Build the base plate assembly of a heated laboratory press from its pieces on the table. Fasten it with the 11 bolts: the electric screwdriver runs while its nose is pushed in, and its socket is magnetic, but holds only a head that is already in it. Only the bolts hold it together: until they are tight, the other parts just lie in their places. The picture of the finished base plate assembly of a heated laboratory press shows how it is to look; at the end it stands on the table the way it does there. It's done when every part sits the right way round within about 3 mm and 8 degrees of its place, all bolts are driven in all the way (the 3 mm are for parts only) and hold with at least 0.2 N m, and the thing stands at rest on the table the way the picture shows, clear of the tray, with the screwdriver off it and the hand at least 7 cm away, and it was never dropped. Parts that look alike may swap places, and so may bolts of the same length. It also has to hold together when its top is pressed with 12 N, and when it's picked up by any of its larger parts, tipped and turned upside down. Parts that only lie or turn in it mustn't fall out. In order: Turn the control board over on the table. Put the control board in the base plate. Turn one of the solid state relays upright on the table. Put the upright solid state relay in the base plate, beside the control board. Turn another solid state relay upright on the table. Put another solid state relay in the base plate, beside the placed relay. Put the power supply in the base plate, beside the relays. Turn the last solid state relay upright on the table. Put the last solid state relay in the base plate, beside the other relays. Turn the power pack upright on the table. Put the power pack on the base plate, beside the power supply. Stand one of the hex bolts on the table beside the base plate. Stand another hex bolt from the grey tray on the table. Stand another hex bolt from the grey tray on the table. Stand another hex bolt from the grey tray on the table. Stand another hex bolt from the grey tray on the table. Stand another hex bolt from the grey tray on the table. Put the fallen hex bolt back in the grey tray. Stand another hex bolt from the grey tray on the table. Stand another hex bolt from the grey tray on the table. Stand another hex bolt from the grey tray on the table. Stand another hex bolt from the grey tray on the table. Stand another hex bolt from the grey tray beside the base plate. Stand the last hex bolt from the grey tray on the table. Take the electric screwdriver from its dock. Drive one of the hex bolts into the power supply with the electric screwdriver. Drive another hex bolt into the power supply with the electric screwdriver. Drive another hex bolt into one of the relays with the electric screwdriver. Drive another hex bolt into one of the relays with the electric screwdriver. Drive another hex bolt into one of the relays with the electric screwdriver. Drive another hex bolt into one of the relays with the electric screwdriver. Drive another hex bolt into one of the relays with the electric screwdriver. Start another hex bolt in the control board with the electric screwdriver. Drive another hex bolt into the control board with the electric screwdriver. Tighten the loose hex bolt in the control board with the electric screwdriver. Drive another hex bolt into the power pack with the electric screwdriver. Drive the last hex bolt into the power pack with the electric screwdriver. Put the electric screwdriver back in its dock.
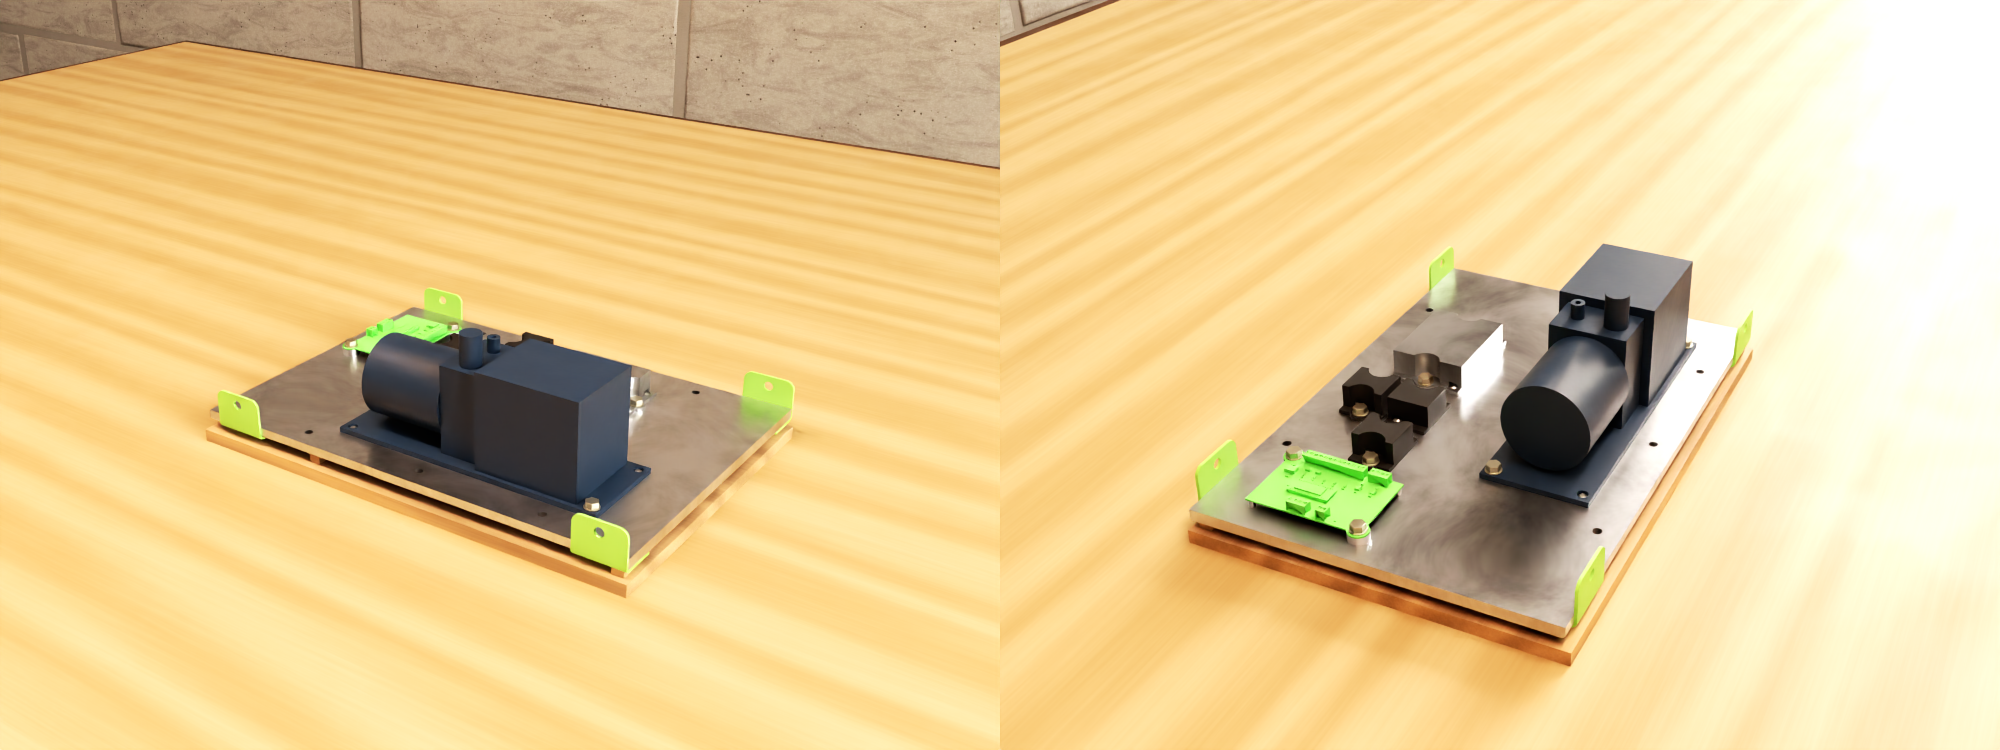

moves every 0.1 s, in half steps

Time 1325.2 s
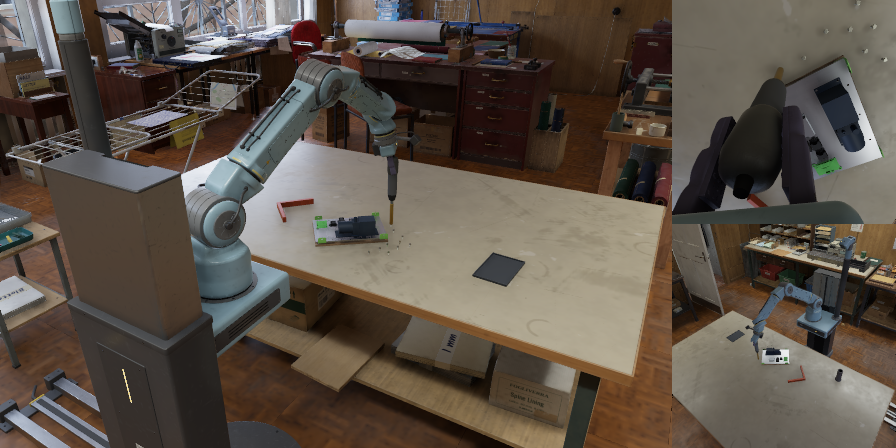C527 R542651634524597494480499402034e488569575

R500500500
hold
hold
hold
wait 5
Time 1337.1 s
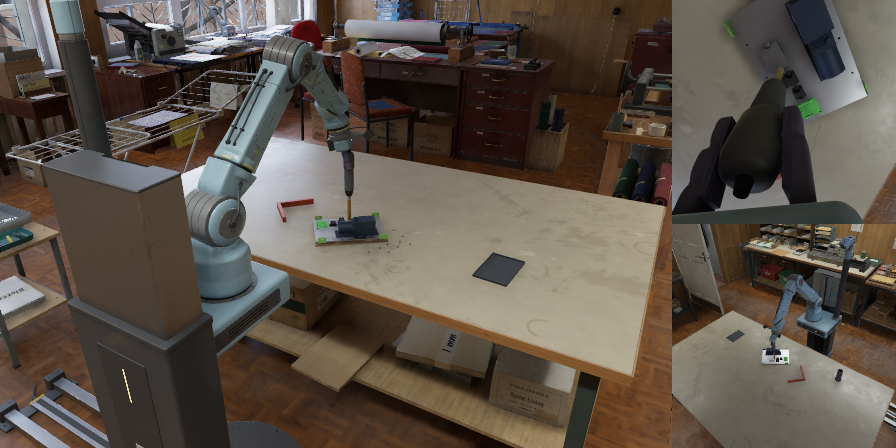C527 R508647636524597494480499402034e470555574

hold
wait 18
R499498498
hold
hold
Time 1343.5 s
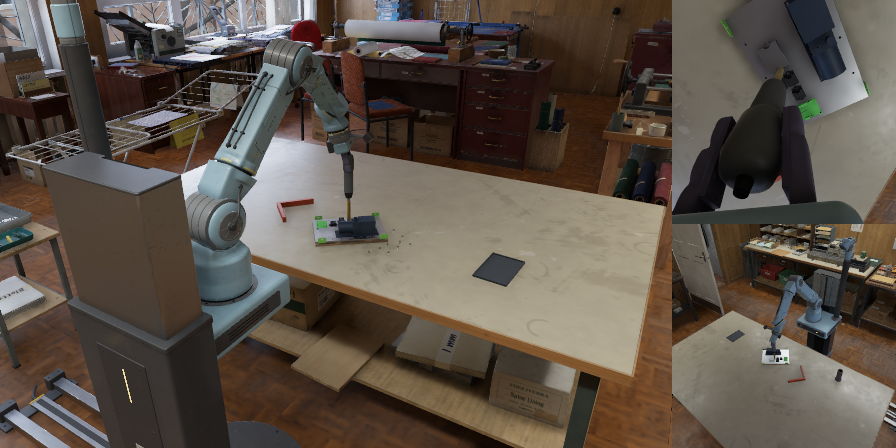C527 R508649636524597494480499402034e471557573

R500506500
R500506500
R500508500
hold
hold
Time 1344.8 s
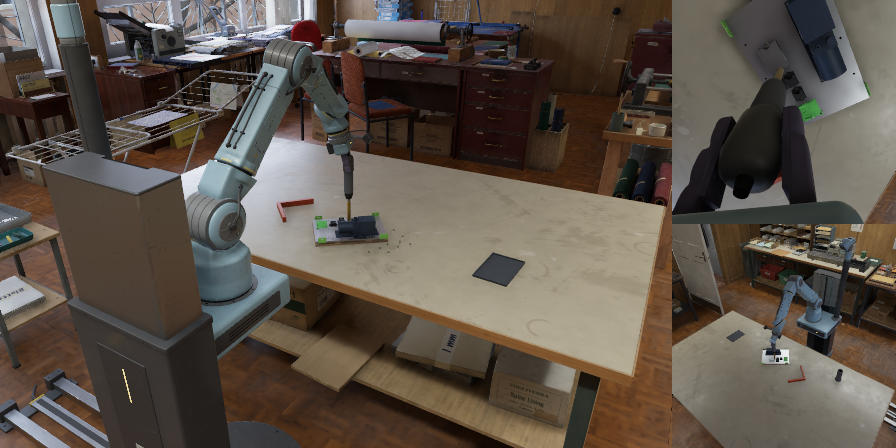C527 R508649635525597494480499402034e470557574

hold
hold
hold
hold
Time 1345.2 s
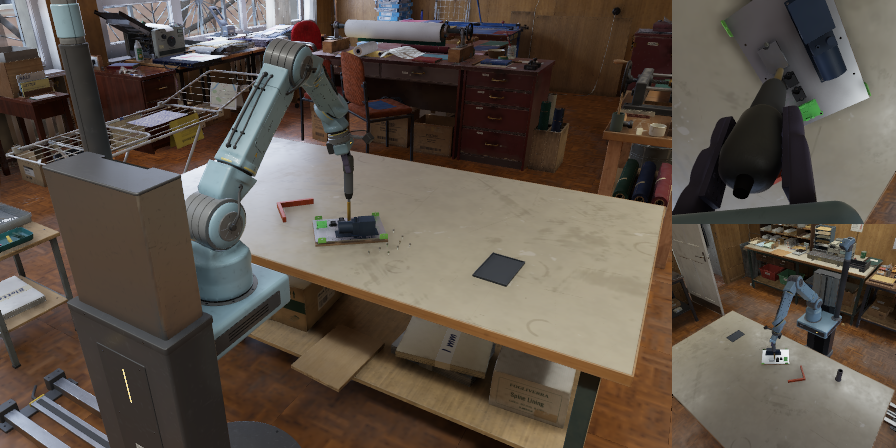C527 R508649635525597494480499402034e471557574

hold
hold
hold
hold
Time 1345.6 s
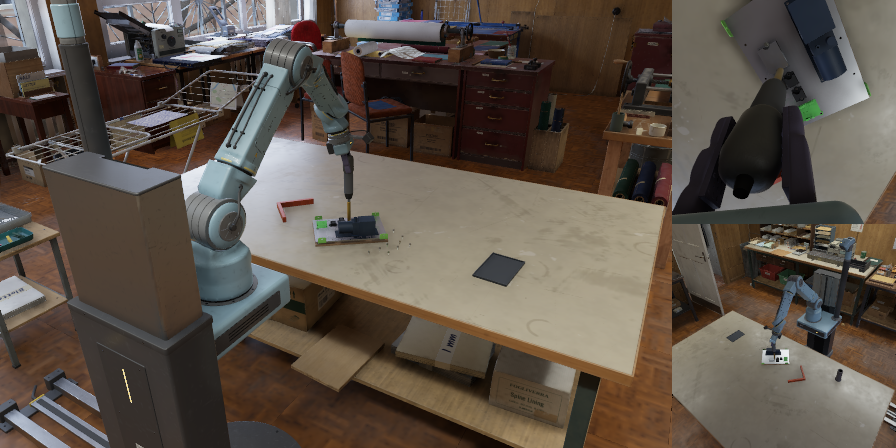C527 R508649635525597494480499402034e471557574

hold
hold
hold
hold
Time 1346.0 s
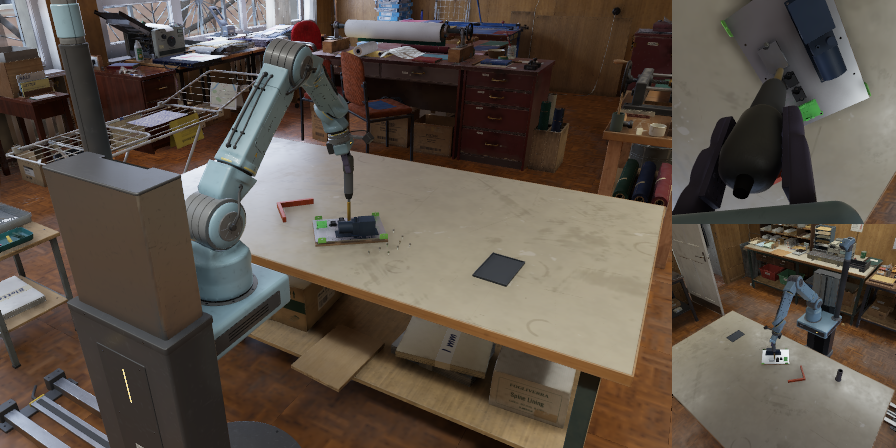C527 R508649635525597494480499402034e470557574

hold
hold
hold
hold
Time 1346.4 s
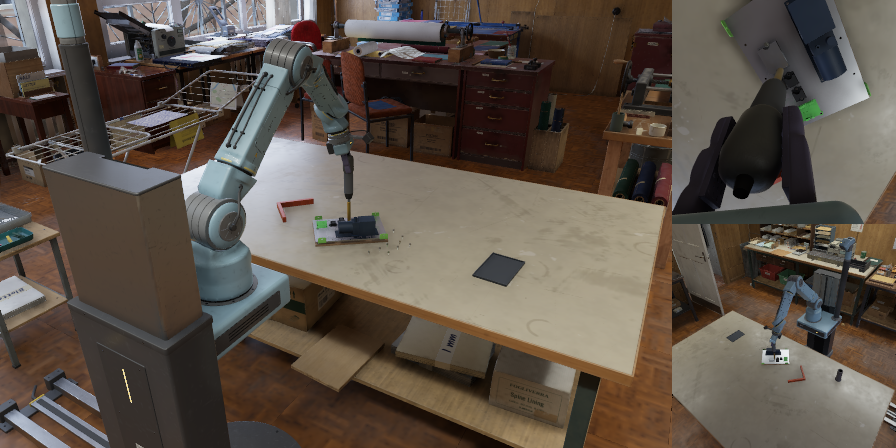C527 R508649635525597494480499402034e470557574

hold
hold
hold
hold
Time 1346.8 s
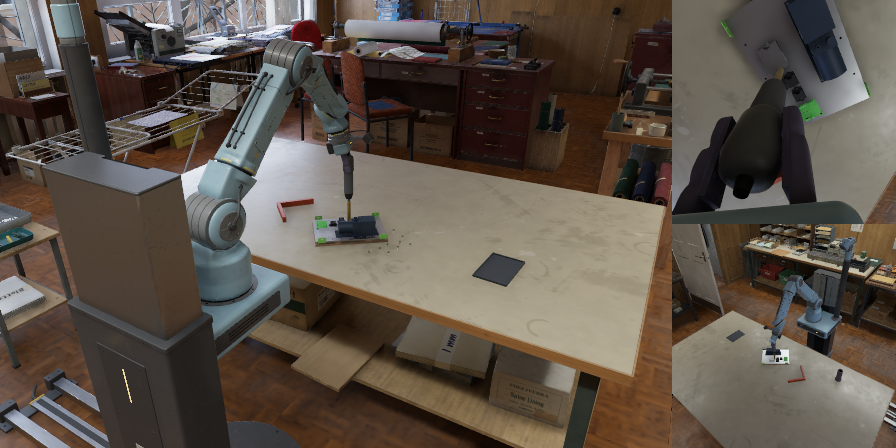C527 R508649635525597494480499402034e471557574

hold
hold
hold
R500506500
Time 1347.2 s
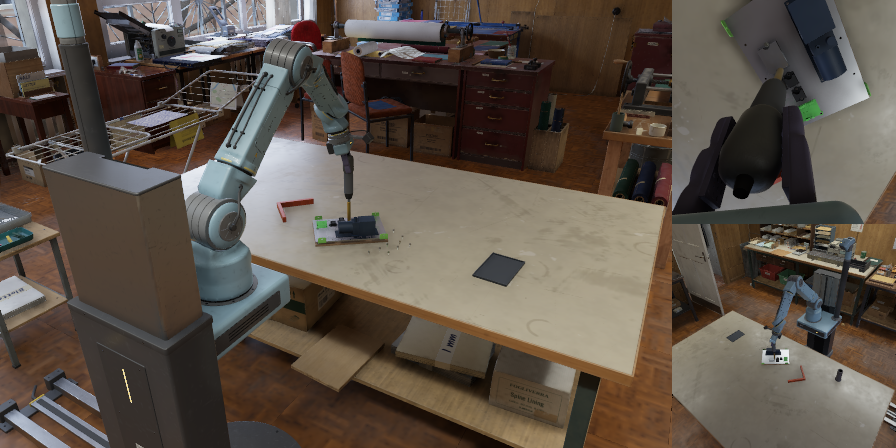C527 R508649635525597494480499402034e471557574

R500508500
hold
hold
R500508500
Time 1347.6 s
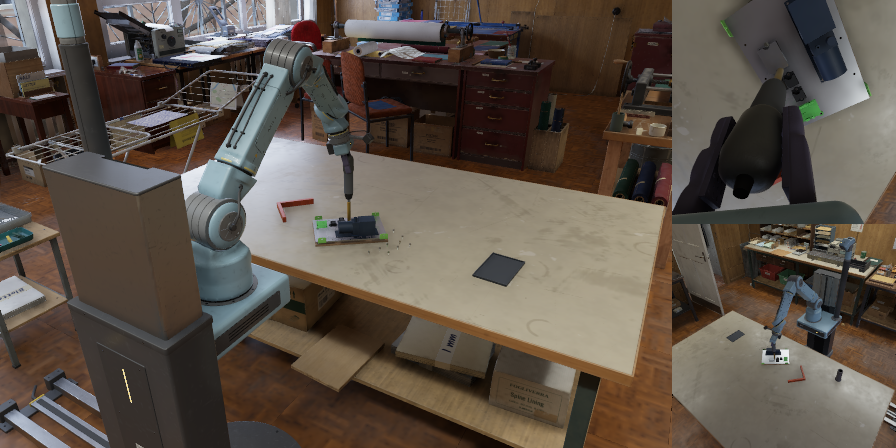C527 R508649635525597494480499402034e471557574

hold
hold
R500508500
hold
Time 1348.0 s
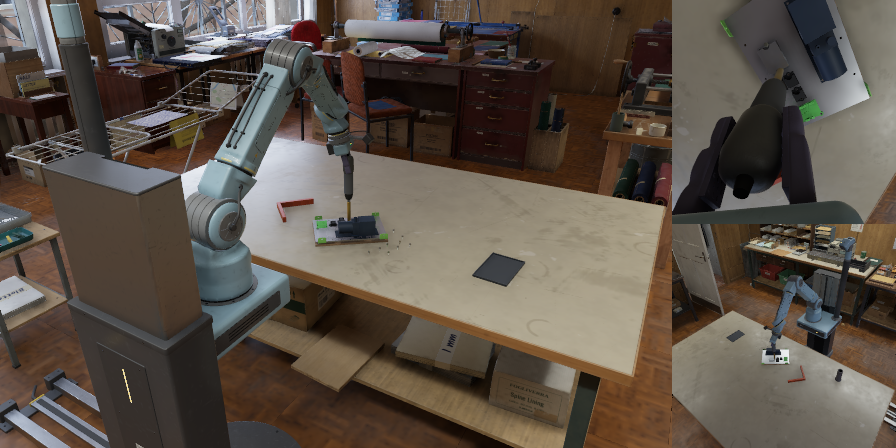C527 R508650635525597494480499402034e471557574

R500508500
R500508500
hold
R500508500
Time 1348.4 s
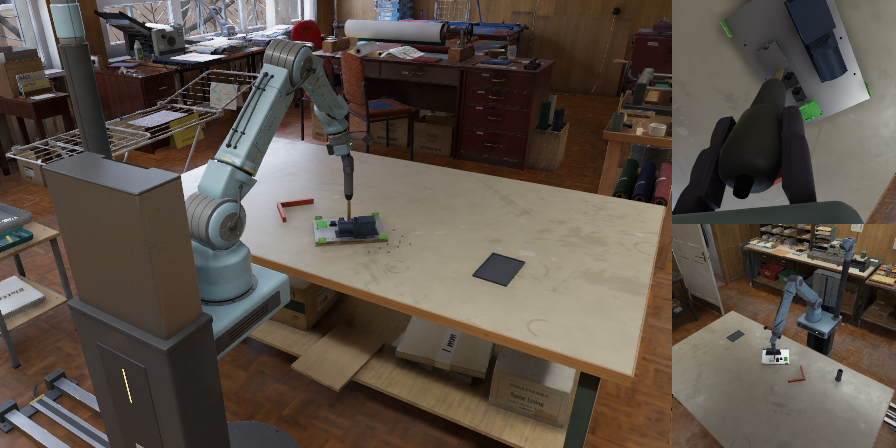C527 R508650635525597494480499402034e471557574

hold
R500508500
hold
R500510500
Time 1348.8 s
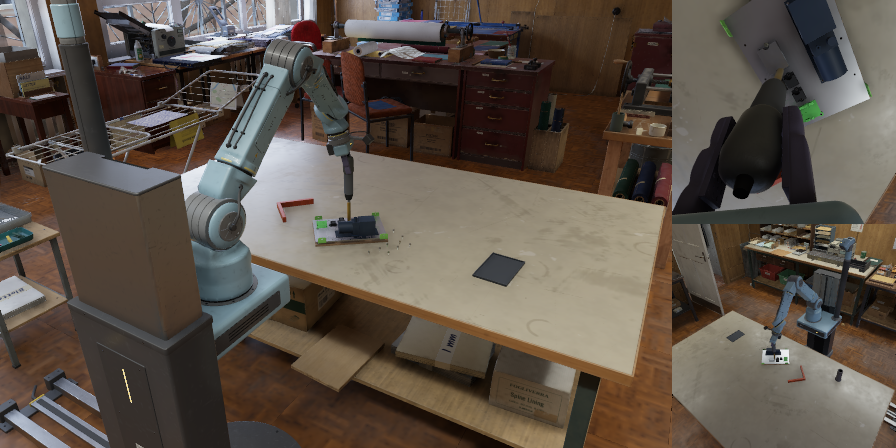C527 R508650636525597495480499402034e471557574

hold
R500508500
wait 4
R500510500
hold
R500508500
hold
hold
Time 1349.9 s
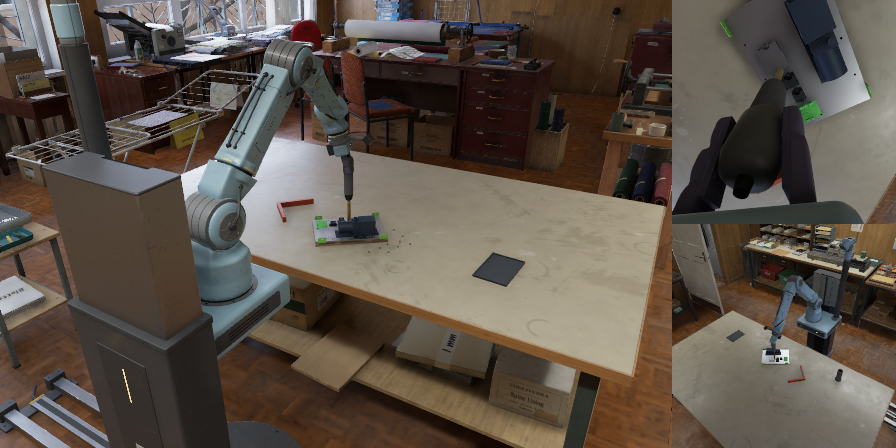C527 R508650635525597494480500402034e471557574

hold
R500510500
hold
R500508500
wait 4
Re489504510
hold
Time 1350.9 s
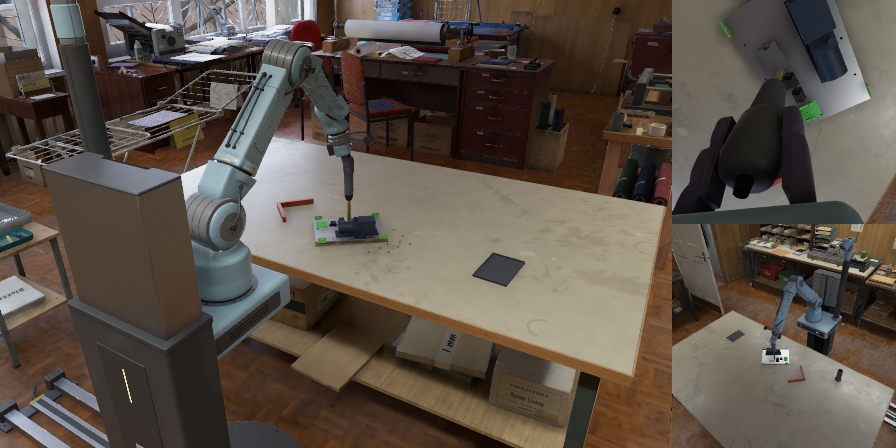C527 R508650635524597495480500402034e470557574

hold
hold
hold
hold
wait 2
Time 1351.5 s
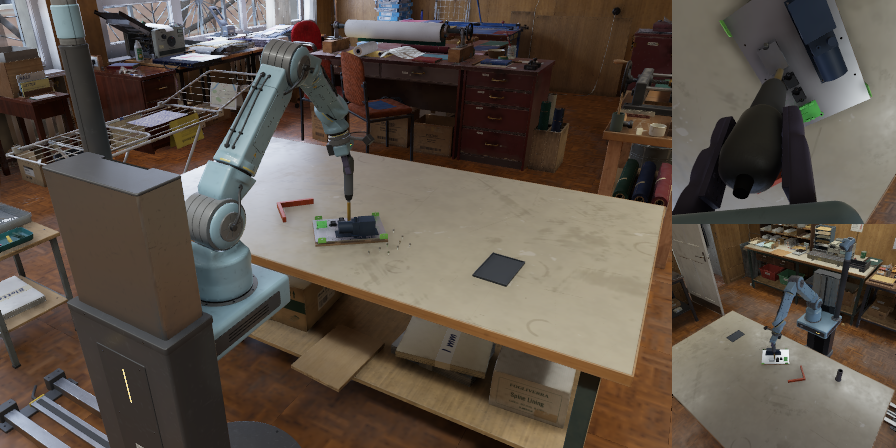C527 R508650635525597494480499402034e469557575

hold
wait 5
R498504501
R497498499
R497498499
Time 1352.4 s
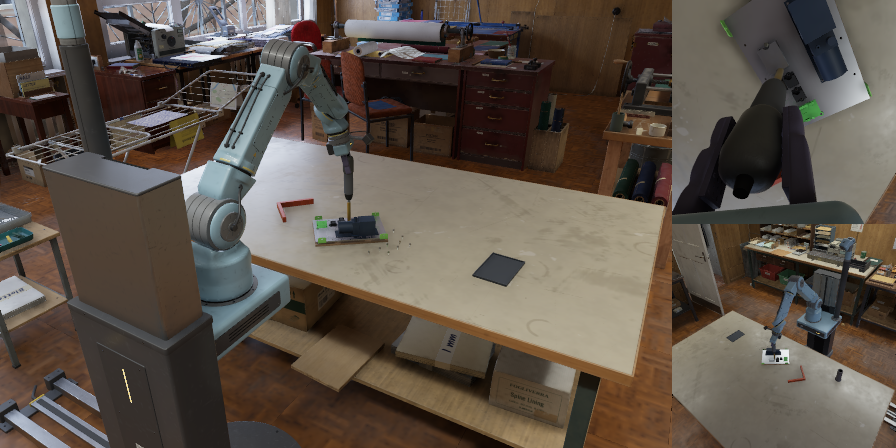C527 R508650635525597494480500402034e469557575

hold
R498508501
R498512501
R498512501
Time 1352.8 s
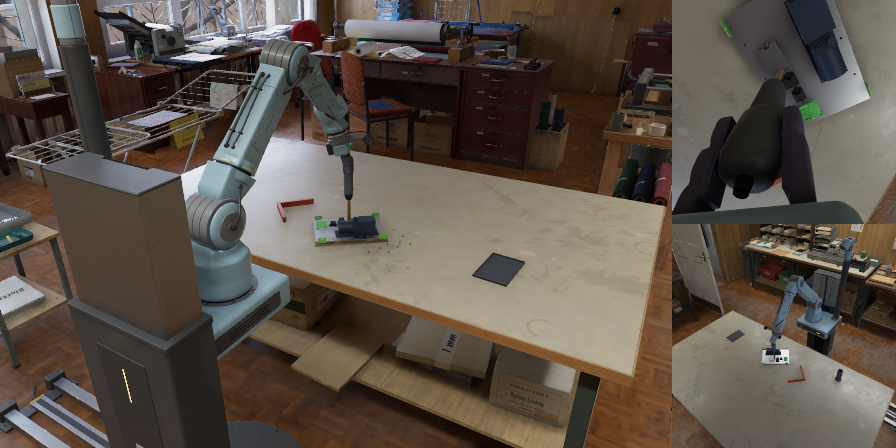C527 R507650635525597494480500402034e469557575

R498510501
hold
hold
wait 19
R500506500
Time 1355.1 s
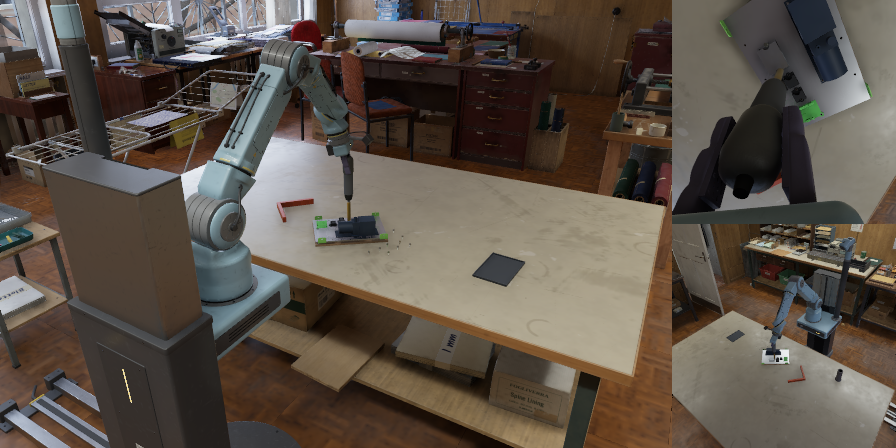C527 R507650635525597494480500402034e469557575

R500502500
R500500500
R500496500
R500492500
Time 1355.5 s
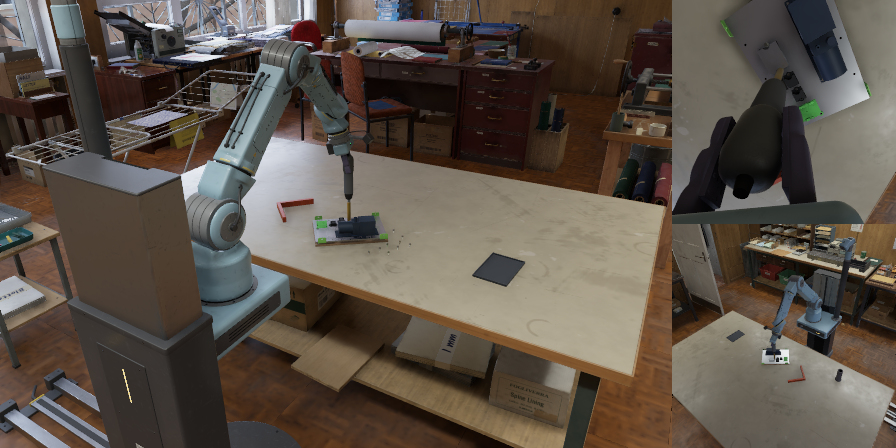C527 R508649636525597494480499402034e469557574

R500482500
R500468500
R500458500
R501458502
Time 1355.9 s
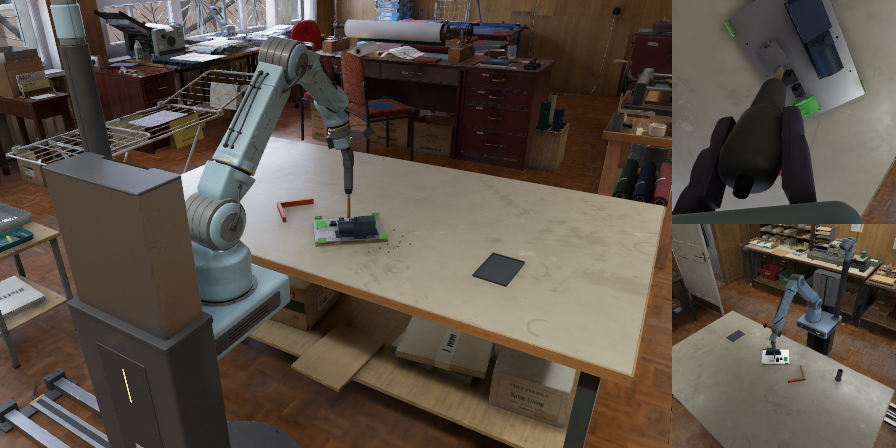C527 R508644636524597494480499402034e468555573

R500464500
R500474500
R500484500
R500494500
